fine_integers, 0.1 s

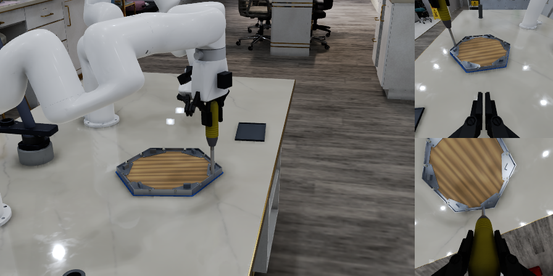R 550 -16 187, 1 0 -100, 45 89 0, 34. L 409 276 94, 0 -85 -52, -100 0 0, 4. Camera 814 -1153 620, -22 89 -39, 97 23 -2
55008,-1613,18738,7285,30426,1,3404,40856,27609,9396,16005,-16011,9014,400

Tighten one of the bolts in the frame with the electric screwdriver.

54953,-1597,18648,12688,28605,-32,34,40861,27603,9399,16004,-16011,9013,700
